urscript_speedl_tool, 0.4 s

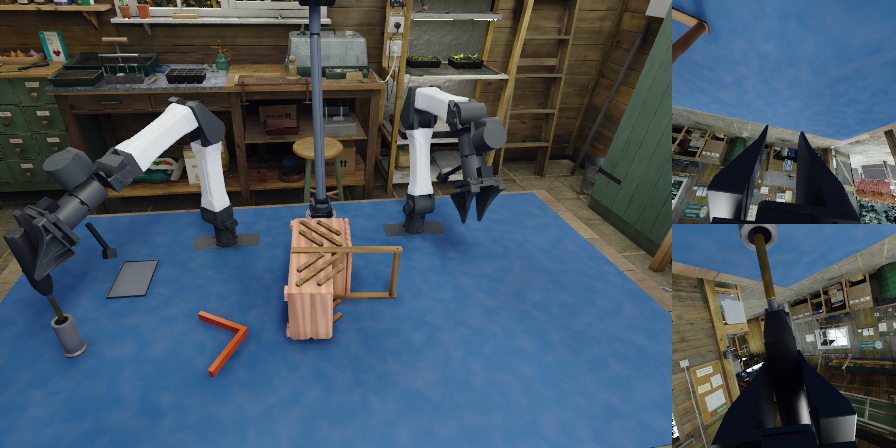R -565 518 598, -43 34 -84, 89 -1 -46, 35. L 346 531 842, 15 82 -56, 97 -1 24, 40. Camera 744, 1 55 83, 100 -2 0

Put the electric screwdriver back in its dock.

speedl(in_tool([0.101, -0.001, 0.029, 0.00, 0.03, 0.00]), a=5) # right
rq_move(171) # right
speedl(in_tool([0.000, 0.000, 0.000, 0.00, 0.00, 0.00]), a=5) # left
rq_move(120) # left
